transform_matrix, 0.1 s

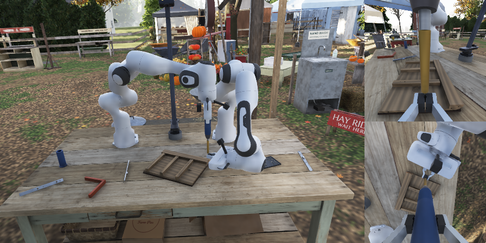R 496 189 333, 0 0 -100, 100 -9 0, 32. L 501 198 124, -50 -86 -5, -87 50 0, 2. Camera 1645 69 798, -93 -1 -38, 1 100 -5
right matrix: 0.090 0.996 0.002 0.496 0.996 -0.090 0.001 0.189 0.001 0.002 -1.000 0.333; gripper: 0.032
left matrix: -0.029 -0.865 -0.501 0.501 -0.042 0.502 -0.864 0.198 0.999 -0.004 -0.051 0.124; gripper: 0.002

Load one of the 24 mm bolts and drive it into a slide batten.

right matrix: 0.090 0.996 0.003 0.496 0.996 -0.090 0.000 0.189 0.001 0.003 -1.000 0.332; gripper: 0.000
left gripper: 0.000
